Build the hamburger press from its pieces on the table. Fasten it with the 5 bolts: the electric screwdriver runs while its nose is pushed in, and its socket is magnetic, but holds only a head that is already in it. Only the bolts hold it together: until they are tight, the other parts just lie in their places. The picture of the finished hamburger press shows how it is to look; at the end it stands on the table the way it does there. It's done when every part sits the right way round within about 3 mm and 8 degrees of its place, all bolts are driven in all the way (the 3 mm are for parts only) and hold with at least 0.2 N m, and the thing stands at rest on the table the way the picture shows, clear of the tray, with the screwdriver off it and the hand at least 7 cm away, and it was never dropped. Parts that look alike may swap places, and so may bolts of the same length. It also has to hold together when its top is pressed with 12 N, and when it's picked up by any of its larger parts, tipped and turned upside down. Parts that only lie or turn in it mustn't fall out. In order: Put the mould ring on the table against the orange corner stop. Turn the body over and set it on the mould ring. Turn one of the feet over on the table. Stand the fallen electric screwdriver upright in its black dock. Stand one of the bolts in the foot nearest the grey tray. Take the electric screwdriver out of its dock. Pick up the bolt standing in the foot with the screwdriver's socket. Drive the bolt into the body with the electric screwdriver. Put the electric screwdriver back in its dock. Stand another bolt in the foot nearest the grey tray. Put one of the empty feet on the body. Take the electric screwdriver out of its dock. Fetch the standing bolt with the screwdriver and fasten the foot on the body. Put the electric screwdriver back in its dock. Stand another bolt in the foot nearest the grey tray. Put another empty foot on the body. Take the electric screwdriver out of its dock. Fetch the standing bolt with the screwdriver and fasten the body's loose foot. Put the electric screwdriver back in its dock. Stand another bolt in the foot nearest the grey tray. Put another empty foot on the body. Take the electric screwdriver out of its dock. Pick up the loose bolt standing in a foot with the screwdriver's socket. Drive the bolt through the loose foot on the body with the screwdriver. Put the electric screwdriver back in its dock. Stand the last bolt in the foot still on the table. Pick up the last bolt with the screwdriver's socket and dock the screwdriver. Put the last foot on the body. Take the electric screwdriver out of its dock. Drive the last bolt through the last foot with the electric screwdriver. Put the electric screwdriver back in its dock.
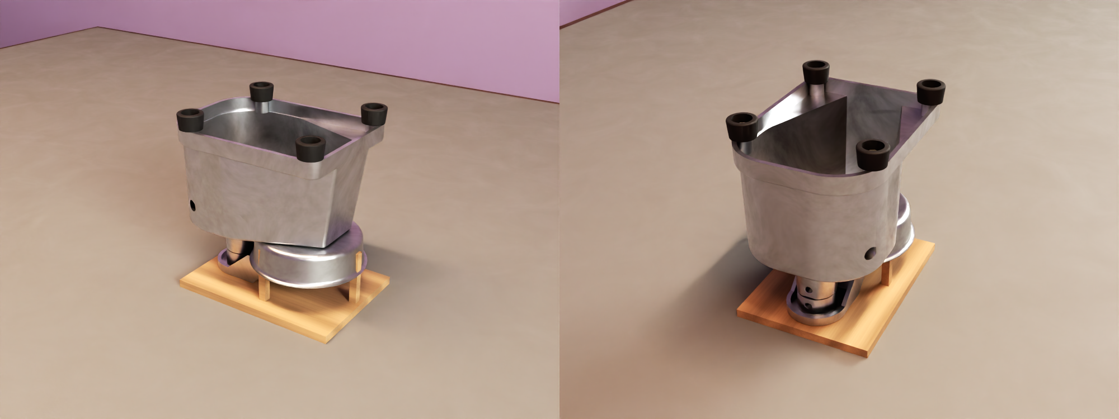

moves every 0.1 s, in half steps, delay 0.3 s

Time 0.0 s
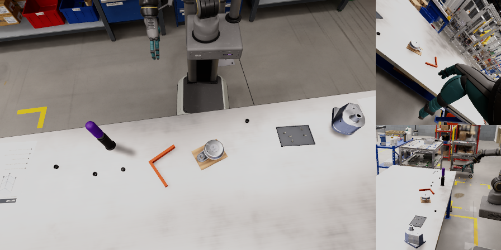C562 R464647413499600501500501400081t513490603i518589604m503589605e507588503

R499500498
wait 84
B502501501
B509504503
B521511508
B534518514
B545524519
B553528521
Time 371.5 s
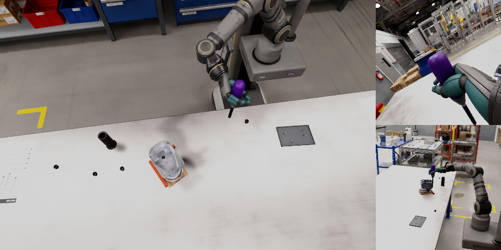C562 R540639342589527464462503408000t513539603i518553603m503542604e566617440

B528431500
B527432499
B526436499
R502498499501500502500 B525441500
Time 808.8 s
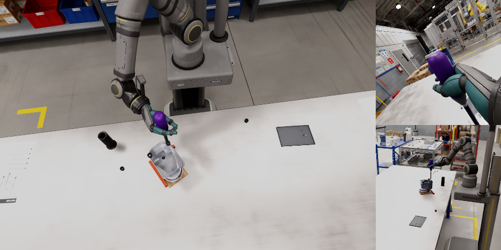C562 R484642323597522488488499401000t513543602i517566606m503544604e468576400

R497512504
R498510501
R499506498
hold
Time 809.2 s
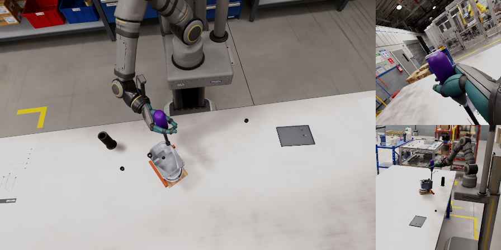C562 R484645325597522488488498401000t513543602i517566606m503544604e467577400

hold
hold
hold
hold
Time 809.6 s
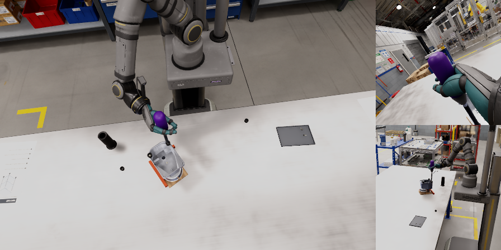C562 R484646325597522488488499401000t513543602i517566606m503544604e466578399

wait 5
R501500502
Rt501507497
hold
R498502501
hold
R499504498
hold
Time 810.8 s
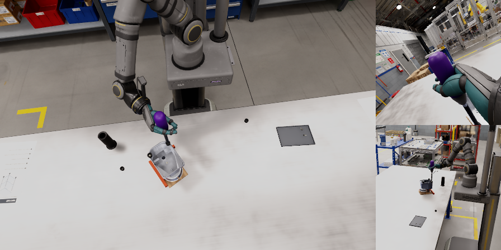C562 R484646326597522488488498401000t514543602i517566606m503544604e466578399

R502504499
R500498500
R500498500
Rt499506498
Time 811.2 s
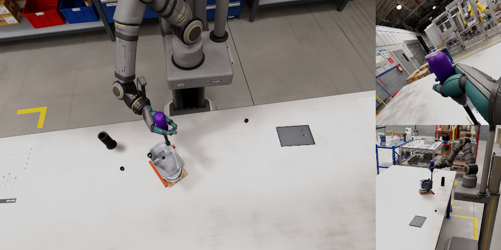C562 R484647325597522488488498401000t514543602i517566606m503544604e465578399

hold
hold
Rt500507497
hold
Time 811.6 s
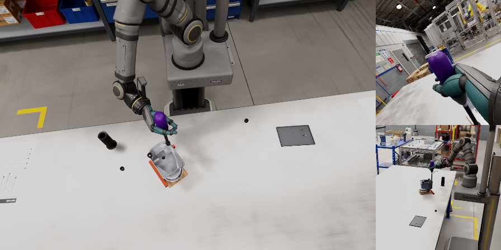C562 R484647325597522488488498401000t514543602i517566606m503544604e466578399

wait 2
R500500500
R499504498
R499508498498500501500
R499510498
R500510500499500498500
Rt499506497
hold
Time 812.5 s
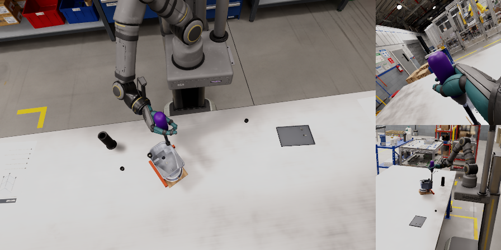C562 R484647325597522488488498401000t514543602i517566606m503544604e465578399

hold
R500502500
R500496500
R500494500500500500500t498505498
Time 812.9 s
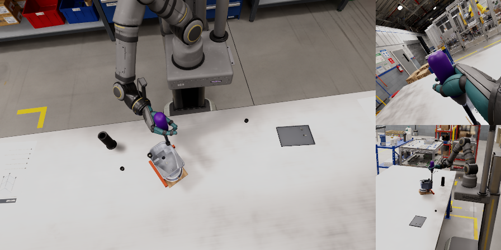C562 R484648326597522488488497401000t514543601i518566606m503544604e465579398

hold
hold
hold
hold
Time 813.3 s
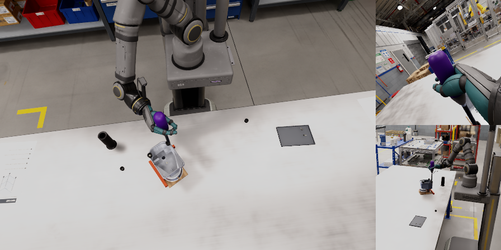C562 R484647326597522488488498401000t514543601i518566606m503544604e465578399

hold
hold
hold
hold
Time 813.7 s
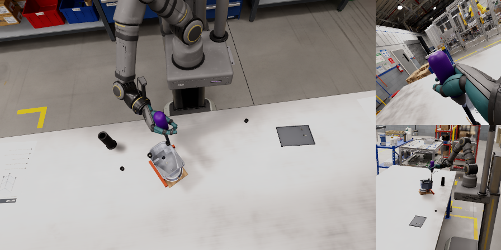C562 R484647326597522488488497401000t514543601i517566606m503544604e465578399

hold
Rt498506498
hold
R499496498
R499494498503500501500m500498499
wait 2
